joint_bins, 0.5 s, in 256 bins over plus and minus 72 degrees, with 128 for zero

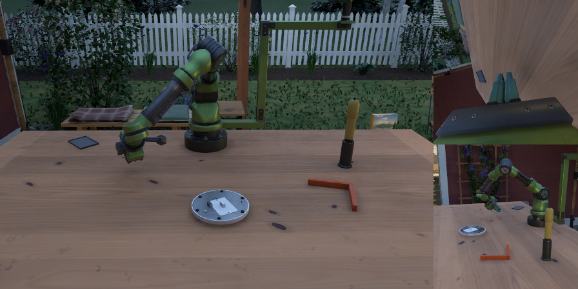R joints -10 52 -48 104 -26 78 8, 230 -250 57, -70 -29 -65, 57 33 -75, 6. Camera 1311 31 539, -92 1 -38, 1 100 0

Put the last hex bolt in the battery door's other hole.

111 129 137 125 109 134 109 15
